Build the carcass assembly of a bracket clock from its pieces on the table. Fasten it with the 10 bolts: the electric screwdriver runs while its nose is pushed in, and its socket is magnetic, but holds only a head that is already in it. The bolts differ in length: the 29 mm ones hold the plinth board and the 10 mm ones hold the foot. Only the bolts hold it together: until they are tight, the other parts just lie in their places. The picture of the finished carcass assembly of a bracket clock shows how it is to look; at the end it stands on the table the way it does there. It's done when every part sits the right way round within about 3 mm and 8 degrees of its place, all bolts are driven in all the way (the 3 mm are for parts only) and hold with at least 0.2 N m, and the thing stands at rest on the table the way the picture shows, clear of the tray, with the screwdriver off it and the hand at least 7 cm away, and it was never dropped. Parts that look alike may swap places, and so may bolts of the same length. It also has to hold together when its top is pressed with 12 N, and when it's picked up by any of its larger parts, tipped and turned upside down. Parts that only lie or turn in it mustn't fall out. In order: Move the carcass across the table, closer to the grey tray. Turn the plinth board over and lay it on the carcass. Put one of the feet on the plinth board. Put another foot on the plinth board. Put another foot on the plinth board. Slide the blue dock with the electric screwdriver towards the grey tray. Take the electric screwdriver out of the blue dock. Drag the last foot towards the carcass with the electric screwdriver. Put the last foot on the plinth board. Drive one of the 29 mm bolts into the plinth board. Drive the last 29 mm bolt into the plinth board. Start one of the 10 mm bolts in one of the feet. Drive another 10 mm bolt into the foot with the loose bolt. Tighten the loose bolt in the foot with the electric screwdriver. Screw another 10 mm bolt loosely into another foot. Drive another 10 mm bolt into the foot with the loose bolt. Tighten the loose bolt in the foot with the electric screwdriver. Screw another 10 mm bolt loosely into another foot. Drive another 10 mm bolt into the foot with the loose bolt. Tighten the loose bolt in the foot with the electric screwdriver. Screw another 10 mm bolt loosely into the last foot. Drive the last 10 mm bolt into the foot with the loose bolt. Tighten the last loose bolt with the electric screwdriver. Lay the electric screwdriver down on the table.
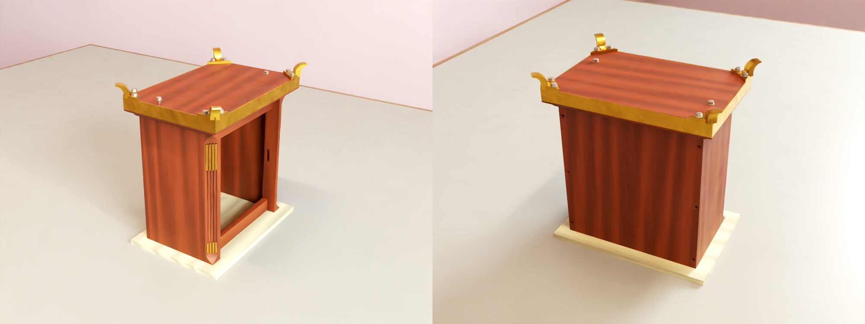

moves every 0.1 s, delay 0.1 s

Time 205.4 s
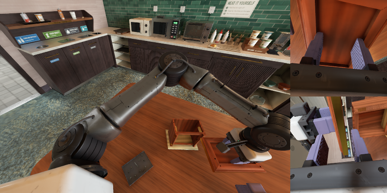C544 R582607258503500600500600500045e572589132 L583606281500600500502500600055e523543334 E574544

E431514
E398521
E373526
E361528
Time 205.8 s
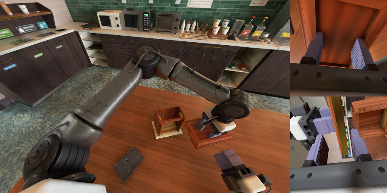C547 R570605282474500597500600500045e597588159 L565605304500600500474500596055e492542337 E557547

E363527
E380524
E410518
E446511
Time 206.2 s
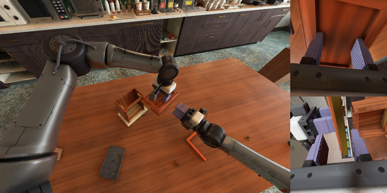C553 R531603314427500568500600500045e620586224 L515603330500600499426500568055e436540319 E525554

hold
hold
hold
hold
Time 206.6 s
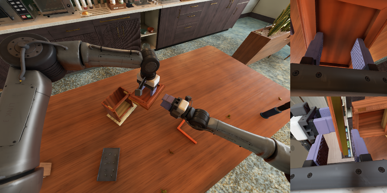C555 R520603319418500558500600500045e620585240 L502602332500600499418500557055e425539310 E517555

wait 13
R500500501500500500493
R494500504
R488500508
R483501511500499500500
R483500512
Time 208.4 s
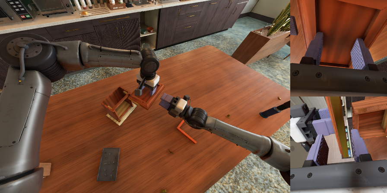C555 R518603320418500558500600500041e618587242 L502602332500600499418500557055e424539310 E517555

R487500510
R490500507
R492500505
R493500504
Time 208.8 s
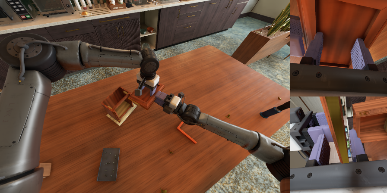C555 R512603324418500557500600500038e613589247 L502602332500600499418500557055e425539310 E517555

R496500503
hold
hold
R500500500500500500462
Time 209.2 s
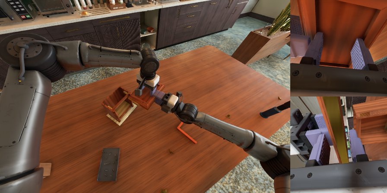C555 R510603326418500557500600500038e611591248 L502602332500600499418500557055e425539310 E517555

hold
hold
hold
hold
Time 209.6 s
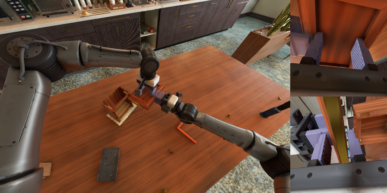C555 R510603326418500557500600500029e611591248 L502602332500600499418500557055e425539310 E517555

hold
hold
hold
hold
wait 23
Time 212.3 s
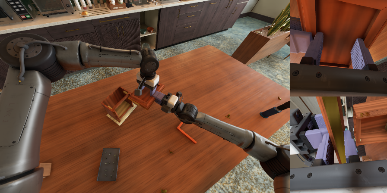C555 R510603326418500557499600500022e611591248 L502602332500600499418501557054e424539310 E517555

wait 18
L500499501500500501490
hold
hold
L500499500501500500500
hold
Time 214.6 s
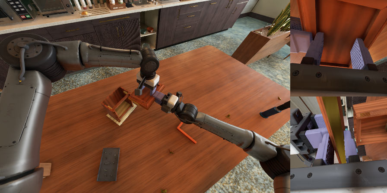C555 R510604326418500557500600499022e611592248 L502602332500600499418501557048e425540310 E517555

hold
hold
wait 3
L500498500
L500488500
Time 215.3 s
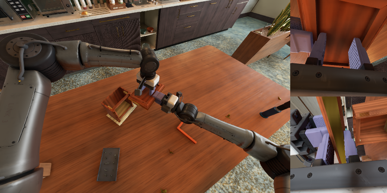C555 R510603326418501557500600499022e611591248 L502602332500600500418500557044e424539310 E517555

L499477501500499500540
L495471501498497500540
R500499500499500502500 L490472499496493499540
R497499498491500508500 L479478497491483497540e477492494
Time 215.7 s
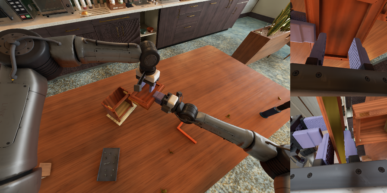C555 R510603326418501557500600499022e611591248 L501594332500600499417501556044e423536309 E517555

R495499495483499514500 L468483495487474497540
R492499493476499520500 L461485494484470498534
R491498492473500523500 L461484493482470499500
R492498491471500524500 L462484493481470501500
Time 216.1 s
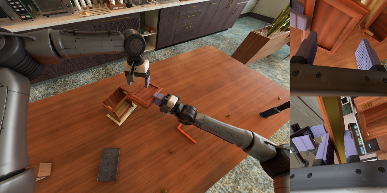C555 R508603324418498557482596477022e611592248 L489586330507598483404511525078e410535306 E517555

R492499491470499525500 L461483493481471502500e467500487
R492499492470499524500 L462484494481473504500
R492499492471499524500 L466485495482476505500
R493498492471499524500 L474488496485481504500
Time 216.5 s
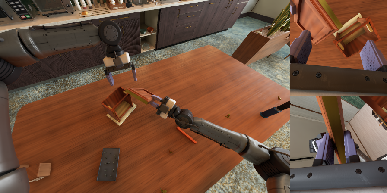C555 R505603321419495558453565440022e610597247 L473579327516591462403509480094e396535301 E517555

R494500492470499524500 L482492497490487503500
R494501492471499523500 L491496498495494502500
R494502492470498523500
R494502492470498523500
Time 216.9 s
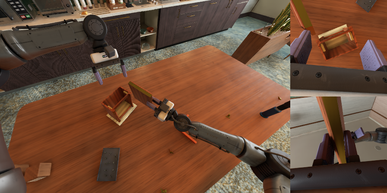C555 R503603317420492560440514421022e609601246 L464575326521585452409500459094e390536298 E517555

R494501492470498523500
R494502491470498522500
R494503491470498522500
R494503491469498522500
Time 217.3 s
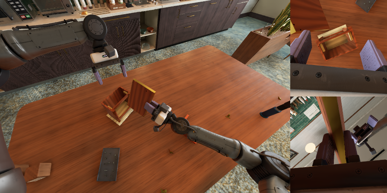C555 R500604314421493561447459426022e608605245 L464575326521585452409499459094e390536298 E517555

R494503490469498522500
R494503490469497521500
R493504489469497521500
R493504489469497521500
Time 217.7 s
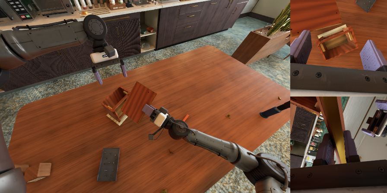C555 R498606310421496561469416455022e607609243 L464575326521585452409499459094e390536298 E517555

R494504489472498519500
R495502491478498515500
R497501494485498510500
R498499497493499505500
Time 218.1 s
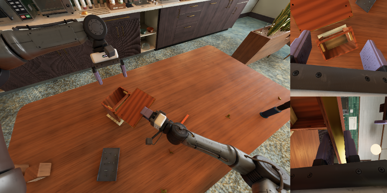C555 R495608305419500559495400493022e606613242 L464575326521585452409499459094e390536298 E517555

R499499500498500502500
hold
hold
hold
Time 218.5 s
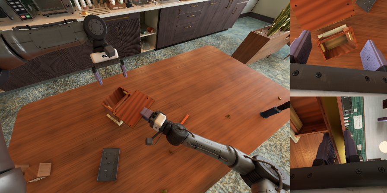C555 R494609305419500558500400500022e606613242 L464575326521585452409499459094e390536298 E517555

hold
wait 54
R491500506
R480501514
R470502521500500501500
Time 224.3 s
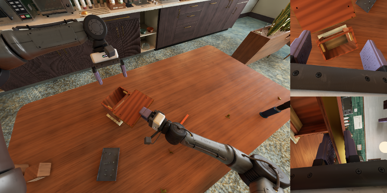C555 R492609306419500558500400500022e604613243 L464575326521585452409500460094e390536299 E517555

R466503524
R466503524
R468504523
R472504520
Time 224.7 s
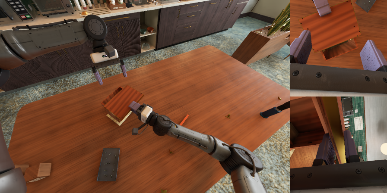C555 R478610316419500558500400500022e591615253 L464575326521585452409499460094e390536298 E517555

R476504517
R481503515
R484503513
R490501508
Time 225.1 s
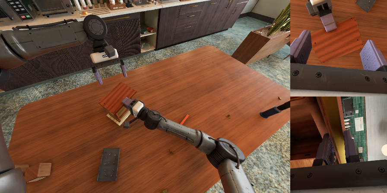C555 R468612323419500558500400500022e580616259 L464575326521585452409499460094e390536298 E517555

R496500503
hold
hold
hold
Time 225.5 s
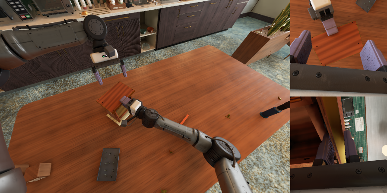C555 R466613325419500558500400500022e577616260 L464575326521585452409499460094e390536298 E517555

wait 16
R498500502500499500500
R497502503499499499500
R497502503
R499502502
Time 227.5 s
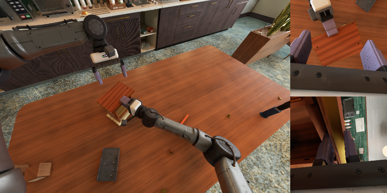C555 R466613325418501558499400501022e577615261 L464575326521585452409499459094e390536298 E517555

R500503500
R500503500
hold
hold
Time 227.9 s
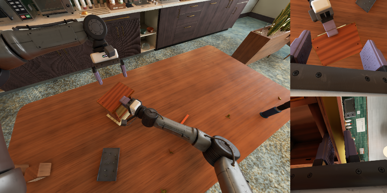C555 R466614326418502558499400501022e576616261 L464575326521585452409499460094e390536298 E517555

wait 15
R500501500500500500515
R500500500500500500514
hold
hold
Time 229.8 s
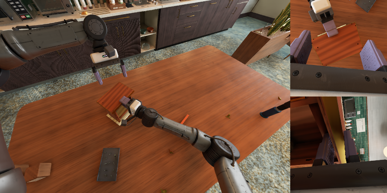C555 R466615326418502557499400501022e576616261 L464575326521585452409499459094e390536298 E517555

hold
hold
hold
R505499496
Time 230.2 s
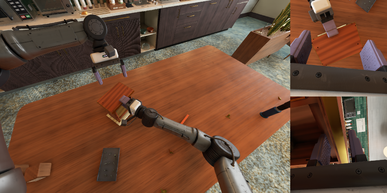C555 R466615326418502557499400501036e576616261 L464575326521585452409500459094e390536298 E517555

R511499492
R516500489
R517500488
R515500490
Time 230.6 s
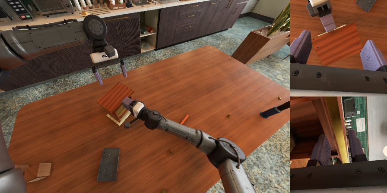C555 R470614322418502557499400501036e580616259 L464575326521585452409500459094e390536298 E517555

R512500492
R507500495
R503500498
hold
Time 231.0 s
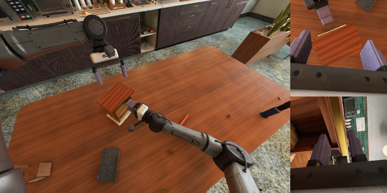C555 R475614319418502557499400501036e586616256 L464575326521585452409500459094e390536298 E517555

hold
R500500500
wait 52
R503500499
R515502495498502500500
R529504496494504501500
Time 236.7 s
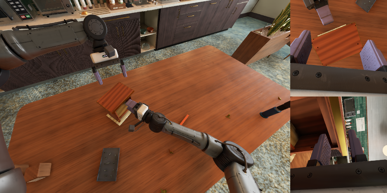C555 R475614319418502557499400501036e586616255 L464575326521585452409499459094e390536298 E517555

R539510509486510502500
R543515524479516503500e520485496
R545517530476518504500
R547517529476519504500
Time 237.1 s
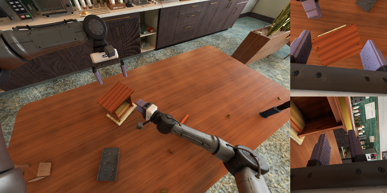C555 R490618322427511567503402520036e595613251 L464575326521585452409500459094e390536298 E517555

R549518524476520504500
R550517520476521505500
R551516518477522505500
R553515516478522505500
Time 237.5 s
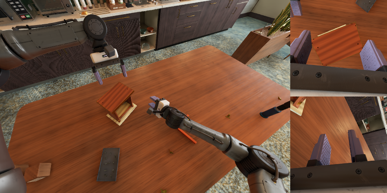C555 R511626333446533578520415549036e603606249 L464575326521585452409500459094e390536298 E517555

R555514512478523506500
R554512507478524507500
R555513503478525507500
R555512500479525506500
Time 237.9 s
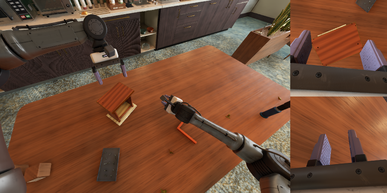C555 R534632338469554578547437562036e608602246 L464575326521585452409500459094e390536298 E517555

R555509495480526506500
R555506490479528507500e513488490
R554504485479528508500
R553502482479529508500
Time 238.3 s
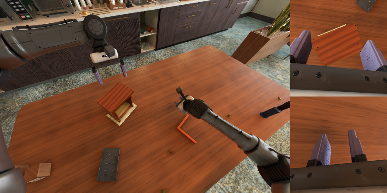C555 R557636335490575566575462554036e614598242 L464575326521585452409500459094e390536298 E517555

R552500477479530507500
R548496473479530507500
R546493469479530508500e514486487
R543489466479530508500
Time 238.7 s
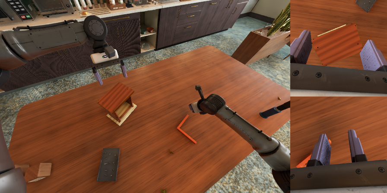C555 R579636325504591541596485524036e619594237 L464575326521585452409500459094e390536298 E517555

R539486464479530508500
R533485464480528508500
R525487471484522506500
R517491480489515504500
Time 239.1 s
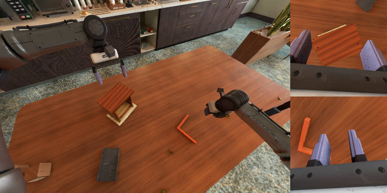C555 R595631310503599511599499483036e625589230 L464575326521585452409500459094e390536298 E517555

R508495490494508502500
hold
hold
hold
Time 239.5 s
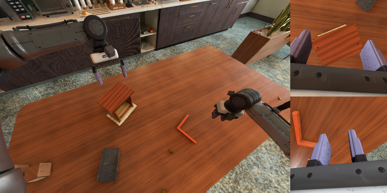C555 R600628305500600500595500469036e627587228 L464575326521585452409500459094e390536298 E517555

hold
hold
B500500502
B500500514
B500500532
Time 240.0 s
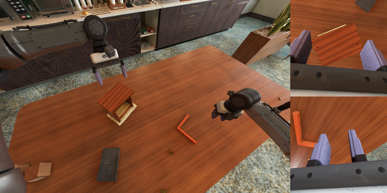C555 R600628305500600500595500470036e627587228 L464575326521585452409499460094e390536299 E517555

B500500549
B500500555
B500500551
B500500538
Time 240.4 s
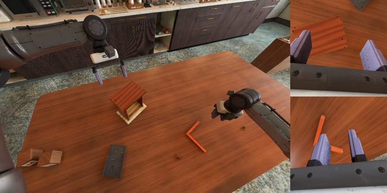C555 R599628305500600500595500470036e627588225 L464575326521585452409500459094e392536300 E517555

B500500518
hold
hold
hold
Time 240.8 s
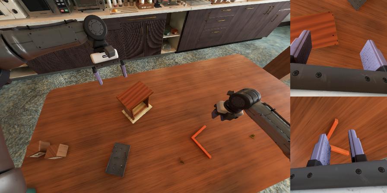C555 R600628305500600500595500470036e626587228 L464575326521585452409500459094e389536298 E517555

hold
hold
hold
hold
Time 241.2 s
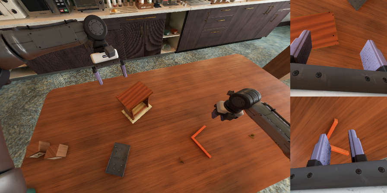C555 R599628305500600500595500470036e627587228 L464575326521585452409499459094e390536298 E517555

hold
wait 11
R501500500500501500524
R509503497500507500500
R521506494500516500500
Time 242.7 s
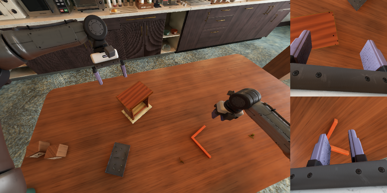C555 R600628305500600500595500468036e627587228 L464575326521585452409499459094e390536298 E517555

R533510491500525500500
R540512489500532500500
R543513489500534500500
R544513489500534500500
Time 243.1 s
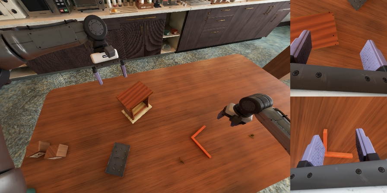C555 R614633301500600500576500434060e629589222 L464575326521585452409500459094e390536298 E517555

R544513488500535500500
R543514488500535500500
R543514487500535499500e505499487
R542513488500534499500
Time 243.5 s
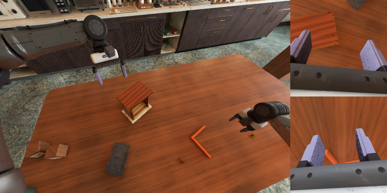C555 R632638296499600500533500406060e631590215 L464575326521585452409500459094e390536298 E517555

R541511489500533500500
R539512489500531500500
R532510491500525499500
R523507493500518499500
